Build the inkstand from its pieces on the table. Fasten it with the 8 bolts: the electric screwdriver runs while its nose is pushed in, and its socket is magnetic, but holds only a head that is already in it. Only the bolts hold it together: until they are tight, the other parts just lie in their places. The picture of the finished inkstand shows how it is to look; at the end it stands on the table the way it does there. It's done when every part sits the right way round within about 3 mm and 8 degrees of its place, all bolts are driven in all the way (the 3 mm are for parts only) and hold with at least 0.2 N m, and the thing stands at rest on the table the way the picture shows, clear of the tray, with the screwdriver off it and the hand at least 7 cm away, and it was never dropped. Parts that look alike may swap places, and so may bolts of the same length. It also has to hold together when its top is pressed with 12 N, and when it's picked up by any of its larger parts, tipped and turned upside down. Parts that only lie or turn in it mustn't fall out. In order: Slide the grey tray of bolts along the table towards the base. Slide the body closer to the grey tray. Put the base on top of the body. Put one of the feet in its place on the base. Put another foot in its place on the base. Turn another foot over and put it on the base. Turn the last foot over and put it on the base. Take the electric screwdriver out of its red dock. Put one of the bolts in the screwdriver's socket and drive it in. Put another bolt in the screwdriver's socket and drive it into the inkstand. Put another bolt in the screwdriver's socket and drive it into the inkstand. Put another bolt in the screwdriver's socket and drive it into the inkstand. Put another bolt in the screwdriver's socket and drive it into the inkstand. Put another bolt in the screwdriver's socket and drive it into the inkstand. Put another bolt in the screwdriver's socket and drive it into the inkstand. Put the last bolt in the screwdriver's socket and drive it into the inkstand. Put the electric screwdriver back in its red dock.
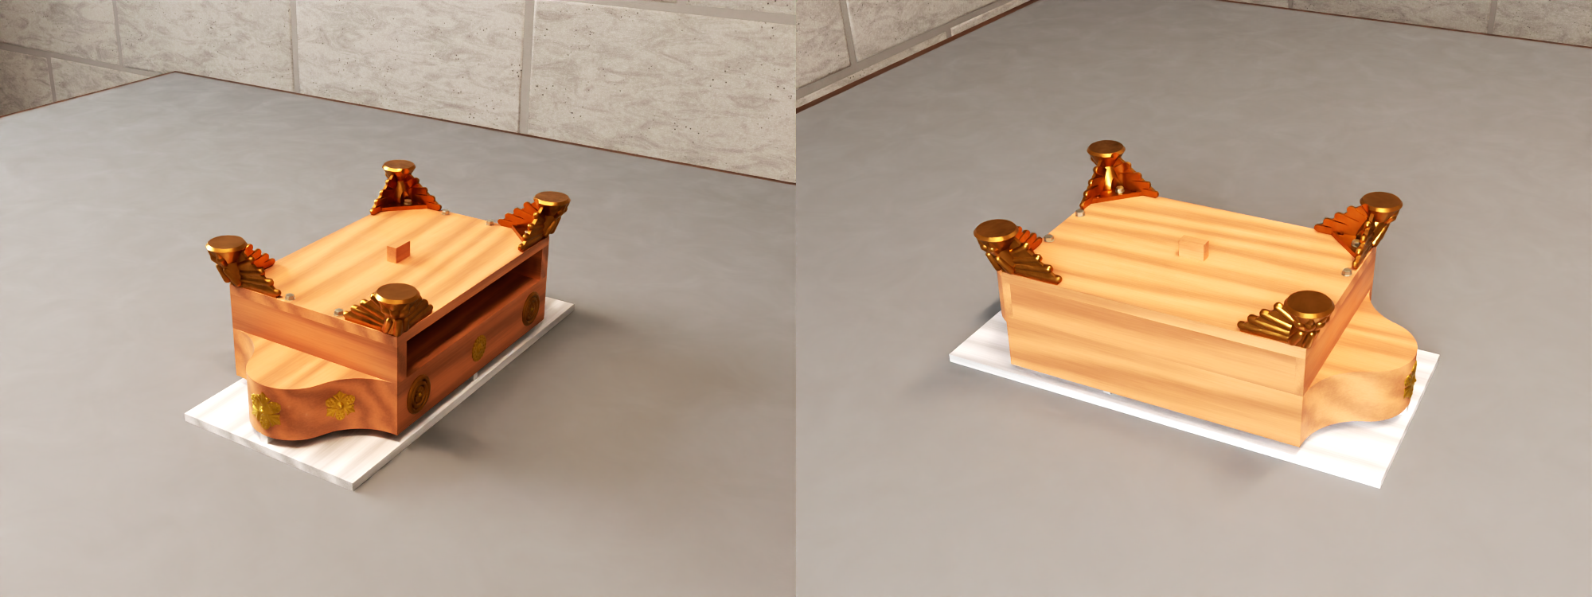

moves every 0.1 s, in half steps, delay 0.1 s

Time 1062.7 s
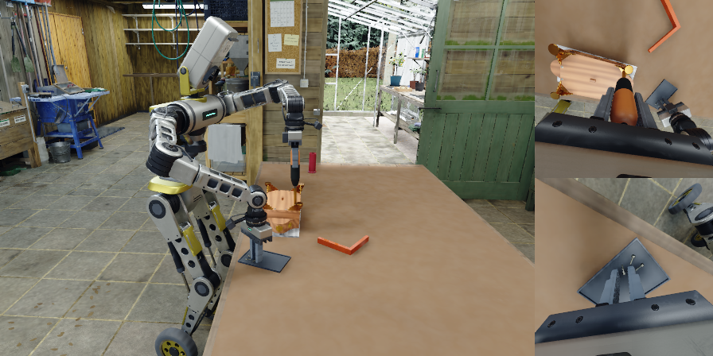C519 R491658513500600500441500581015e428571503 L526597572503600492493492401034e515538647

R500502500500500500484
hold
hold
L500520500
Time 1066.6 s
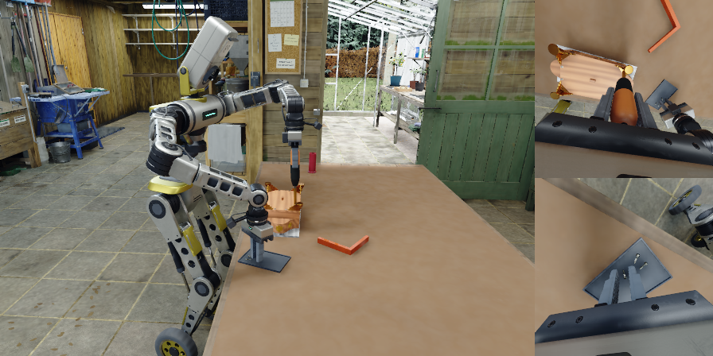C519 R492656511500600500441500581018e428570503 L525597572503600492493492401034e515538647

hold
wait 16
R502502500500500500495
R502506500500498498500
R502512500500496498500
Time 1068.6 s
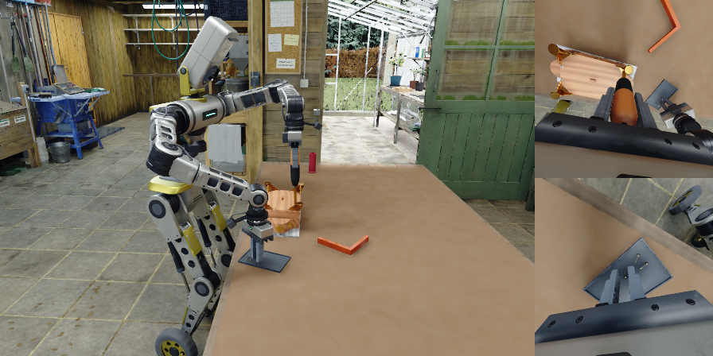C519 R492656510500600500441500581013e428570503 L525597572503600492493492401034e515538647

R500514498500496500500
R500514498
hold
hold
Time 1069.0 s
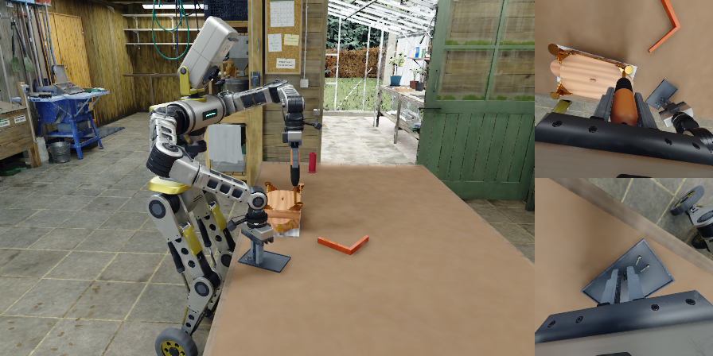C519 R492658510500600500439500580013e428571503 L525597572503600492493492401034e515538647

R502504500500500500487
hold
hold
R502504498
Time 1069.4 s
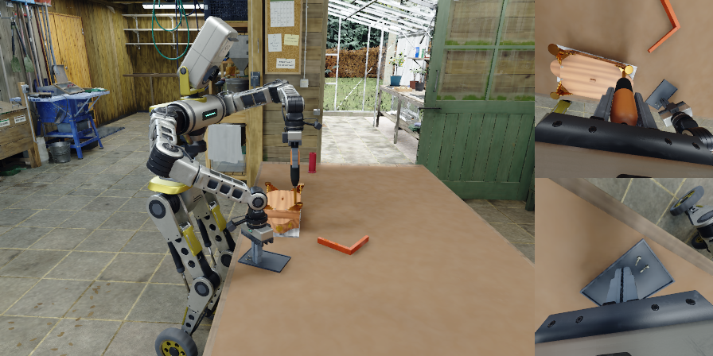C519 R492658511500600500439500580001e428571503 L525597572503600492493492401034e515538647

hold
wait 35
R502502498
R500488498 L502510500
R500470500502500500500e494480494 L500498500
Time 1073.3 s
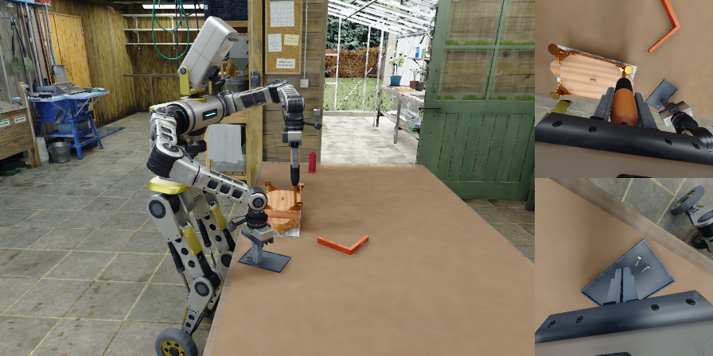C519 R492658510500600500439500580001e428571503 L525597572503600492493492401034e515538647

R505452516508494495500 L500482502
R509442533515486489500 L498468502
R512434555527478480500 L491448509492506503500
R516428573534470473500 L483438513478514506500
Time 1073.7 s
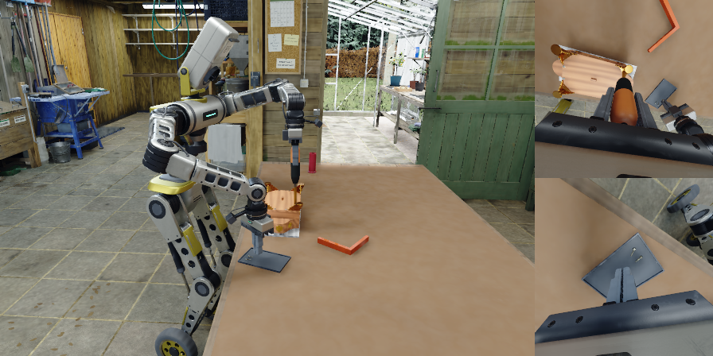C519 R493649514504600506436498577001e424567501 L526594572503600492493492401034e514537648

R518426583538466469500 L476452526461524511500
R518426585540464469500 L465476535447532516500
R516428583540466471500 L465496535441536516500
R514434579536468473500 L468504526445534516500
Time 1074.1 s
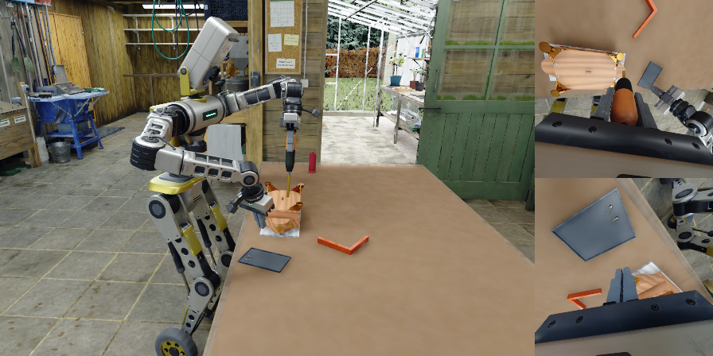C519 R497631533521590539417496555001e416565500 L519584578490592461476460412034e522541674

R511458565529476480500 L475514512455528513500
R512482551519484487500 L480520500467520509500
R511504537511492491500 L485522491482512505500
R508516523 L489520487
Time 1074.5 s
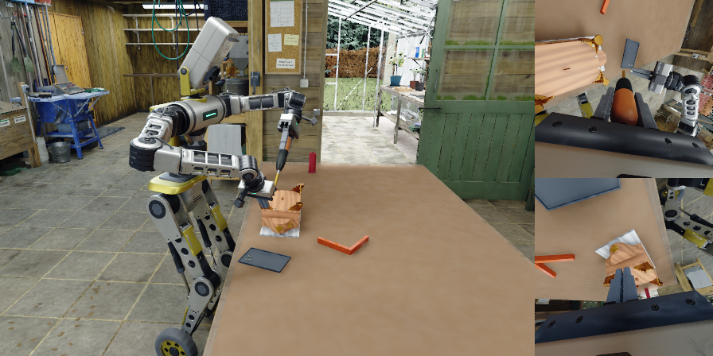C519 R499623545525578557409499541001e416566500 L515587580475576440466435432034e523552684

R503514510 L493512488
L498504496498500500500
R500502500
hold
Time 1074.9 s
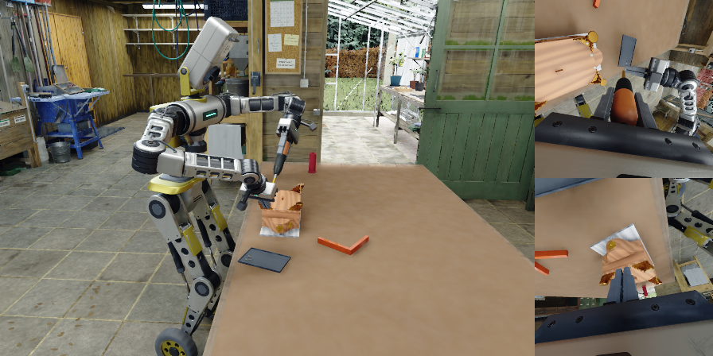C519 R500626548526577559408500540001e417568500 L513590578473574439465433434034e524555683

R500500500
hold
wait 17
R498500504
R497498510
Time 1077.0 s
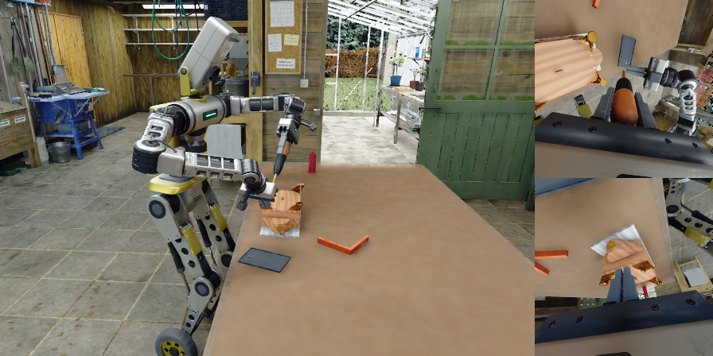C519 R500626548526577559409500540001e417568500 L513590578473574439465433435034e524555683

R497496510
R499492508
R500492504
R502496502
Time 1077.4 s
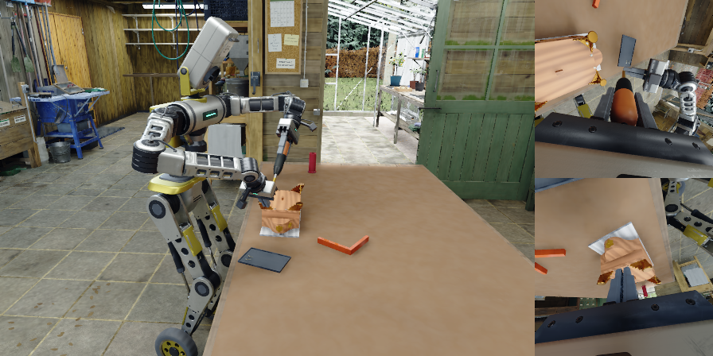C519 R500624550526577559409500540001e417567500 L513590578473574439465433435034e524555683

hold
hold
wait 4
R500498502
R500494506
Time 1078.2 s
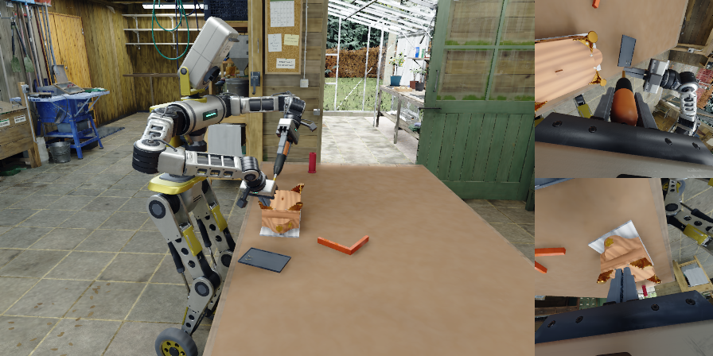C519 R500624550526577559409500540001e418568500 L513590578473574439465433435034e524555683

R503492508e506490500
R502492506
R503490508
R503490510
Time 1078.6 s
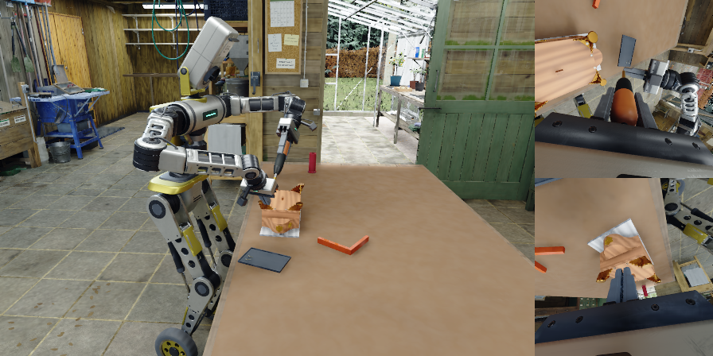C519 R500623551525577558409500541001e418566500 L513589578473574439465433435034e524555684

R505488510 L498502498
R507488510
R507488512
R507488512
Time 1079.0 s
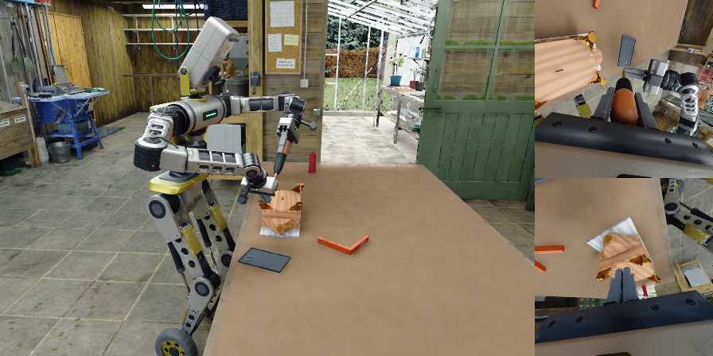C519 R501622552525578558409500541001e419566500 L513589578473574439465433435034e524555684

hold
hold
hold
hold
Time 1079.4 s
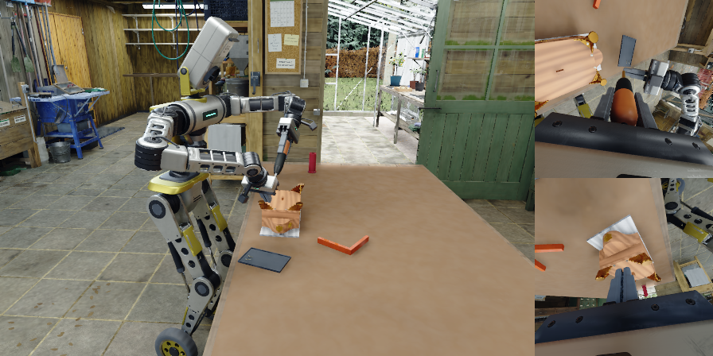C519 R501622552525578558409500541001e419566500 L513589578473574439465433434034e524555684

R500496506
R500498502
R500502500
R500504498
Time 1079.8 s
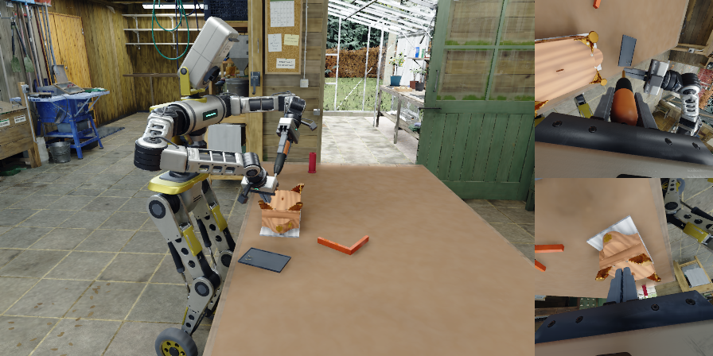C519 R501622552526577558409500541001e419566500 L513589578473575439465433434034e524555684

R500502498
R500500498
hold
hold
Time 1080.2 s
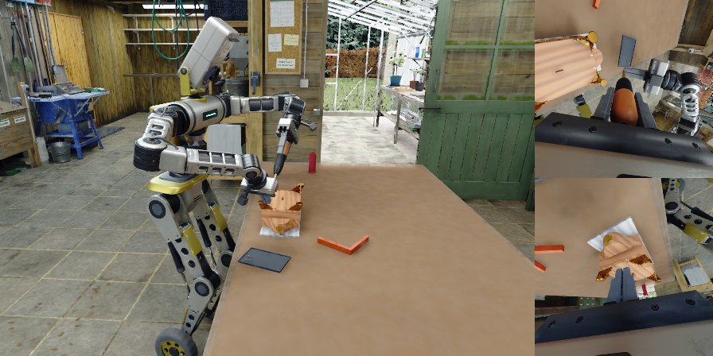C519 R501623551526577559409500540001e419566500 L513590578473574439465433434034e524555683

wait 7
R500502502500500500515
hold
hold
hold
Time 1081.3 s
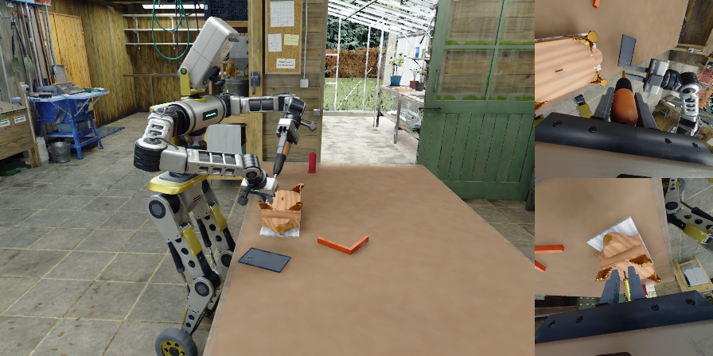C519 R501623552526577559409500540015e419566500 L513590578473574439465433434034e524555683

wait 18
R500498500
R495490492 L502490506502498500500
R491480481498496500500 L503478512504498500500
R486490471492480497500 L493472511516492499500
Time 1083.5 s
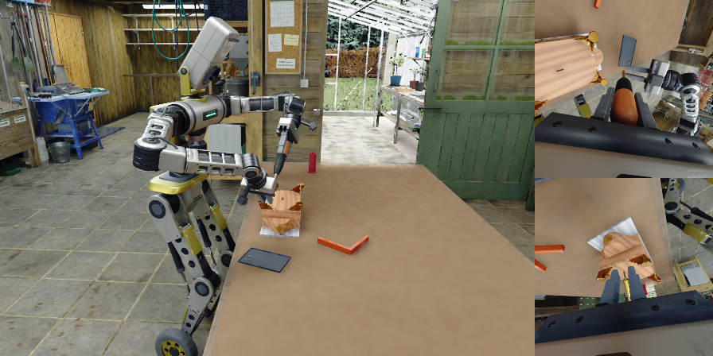C519 R500622551525577559408500540015e418566500 L513589579473575440465434433034e524554684

R481512467483462491500 L480474503532482496500
R479534463477446490500 L476480498538480495500
R477544460473436488500 L480486496534482495500
R477546458471434486500 L488490497524488498500
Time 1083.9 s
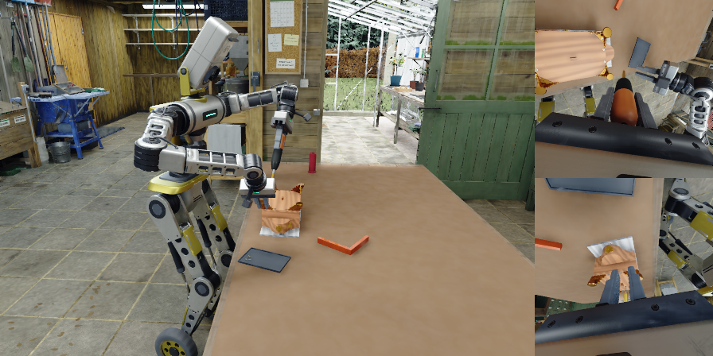C519 R496625543513583554401509509015e419566500 L509584579482588456472452417034e522543677

R477548456471434486500 L492492499514492499500
R479546457471432486500 L492494499512492499500
R481546457471432486500e514498503 L492496497516492499500
R481546455471432486500 L487496493524488498500
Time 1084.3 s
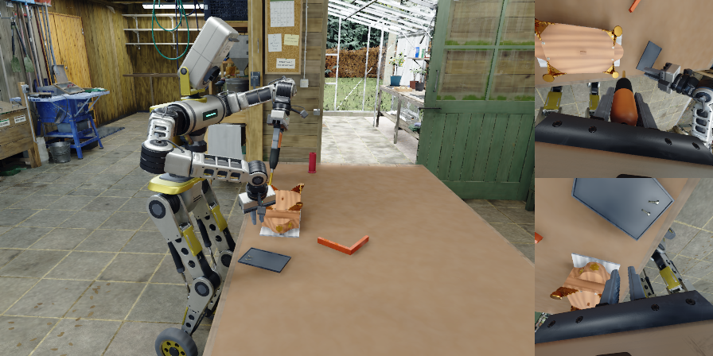C519 R492635534499593537411516457015e423568501 L508583579486593466478464409034e521537670

R483544455471432486500 L483496489532482496500
R483544457471436486500 L483500487536482495500
R485540459473438486500 L485506485534484495500
R487534465475446490500 L489520491522488496500
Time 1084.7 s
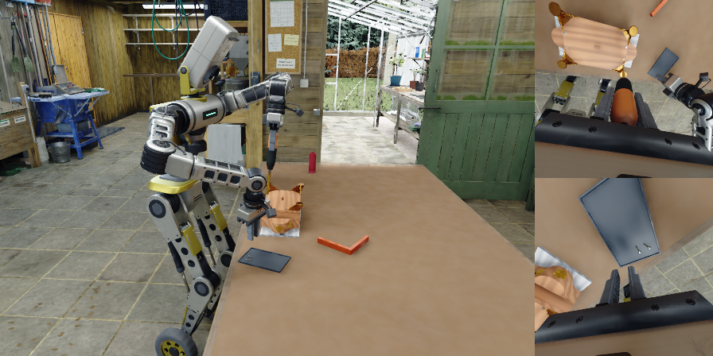C519 R488645524496599515444510418015e424568501 L504583576491599489489488401034e516531657

R490528471479456492506 L492530495510494497500
R493520481485468493500 L496532498
R495512486492480495500 L496526498
R497506492496490498500 L498514500
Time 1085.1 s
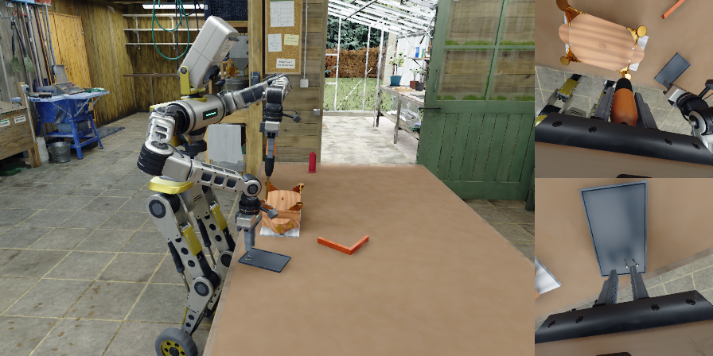C519 R486651519499600501472501404021e422569501 L503590575493600496493495400034e513532649

L500504500
hold
hold
hold
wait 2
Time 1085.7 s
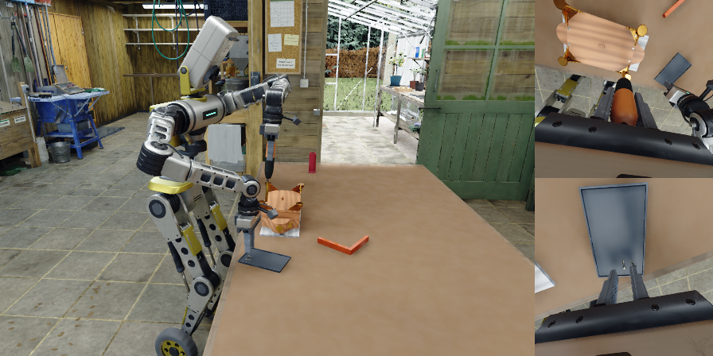C519 R486651518500600500474500403021e421569501 L503591575493600496493495400034e514533649

hold
hold
hold
hold
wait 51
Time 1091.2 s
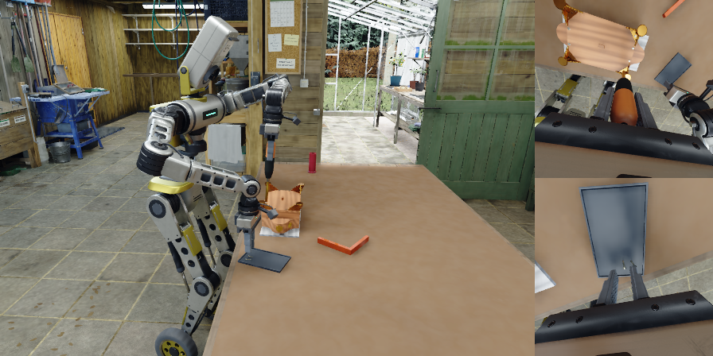C519 R486651518500600500474500403021e421569501 L503591575493600496493495400034e514533649

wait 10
L498500500
L496502500
L496502500
L496502500
L498502500
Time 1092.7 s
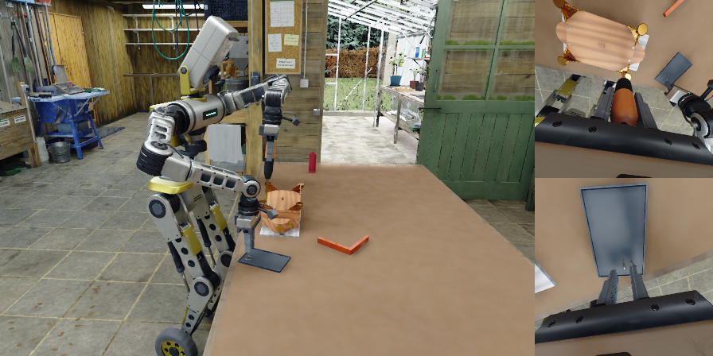C519 R486651518500600500474500403021e421569501 L502592575493600496493495400034e514533649

L498502500
L500502500
L500502500
hold
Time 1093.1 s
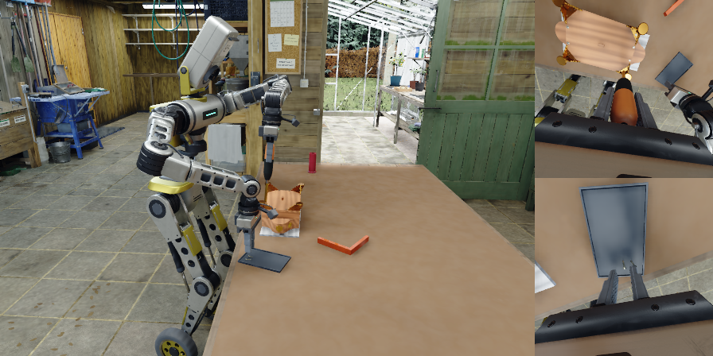C519 R486651518500600500474500403021e421569501 L502593575493600496493495400034e514533649

L500500500502498500500
hold
hold
hold
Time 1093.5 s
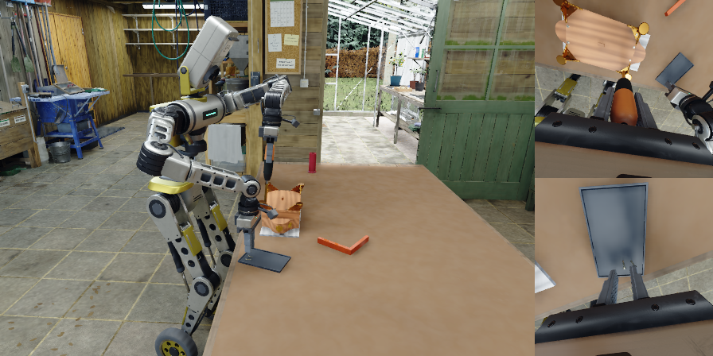C519 R486651518500600500474500403021e421569501 L502593575493600496493496400034e514533649

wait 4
L500502502
L500508502
L498512500
L498512500
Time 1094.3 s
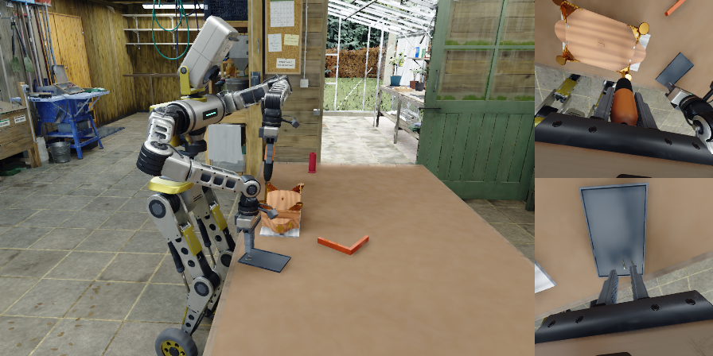C519 R486651518500600500474500403021e421569501 L502594575493600496493495400034e514534649

L498512500
L500516500
L500516500
L498516500
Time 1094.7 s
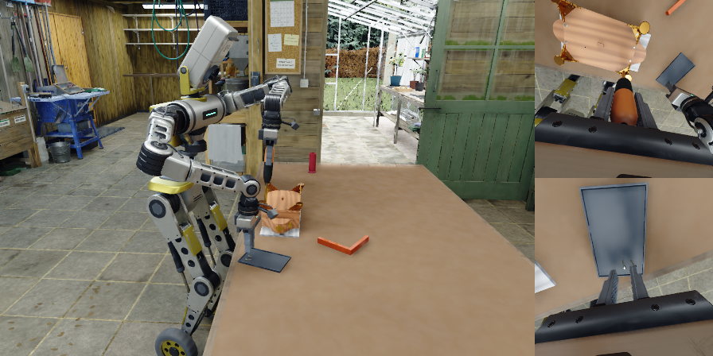C519 R486651518500600500474500403021e421569501 L502596575493600496494495400034e514535648

hold
L500518500
L500518502
hold
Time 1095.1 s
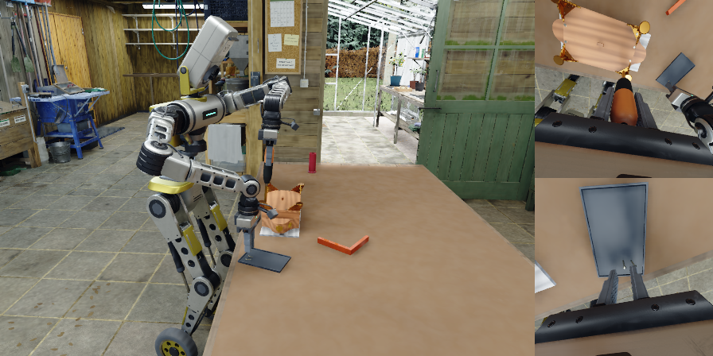C519 R486651518500600500474500403021e421569501 L501596575493600496494495400034e514535648

hold
L500518500
hold
hold
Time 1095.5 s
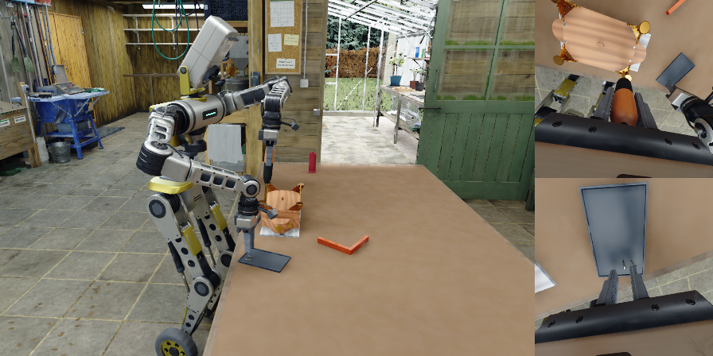C519 R486651518500600500474500403021e421569501 L501596575493600496494495400034e514535648

hold
L498518502
L498520502
hold
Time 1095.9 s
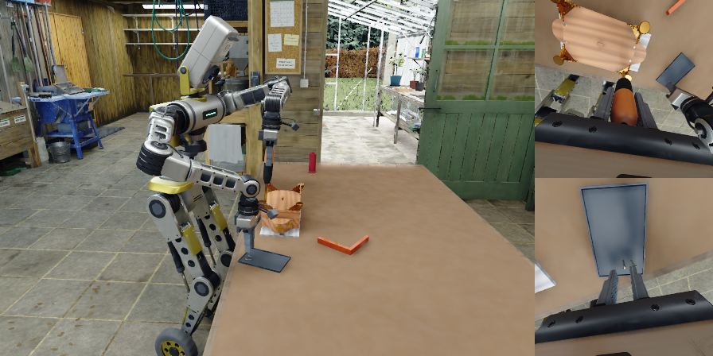C519 R486651518500600500474500403021e421569501 L501596575493600496494495400034e514535648

L500520500
hold
hold
hold
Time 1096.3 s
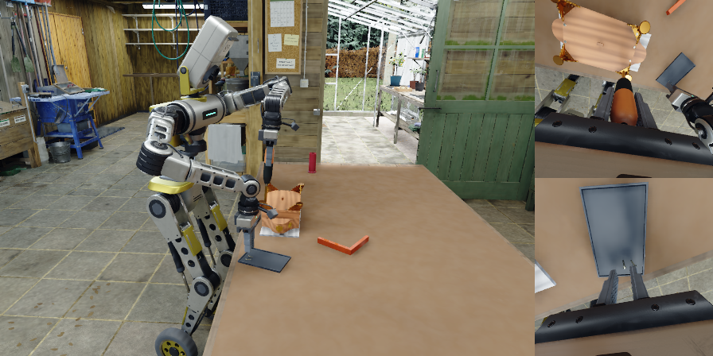C519 R486651518500600500474500403021e421569501 L501596575493600496494495400034e514535648

hold
hold
hold
hold
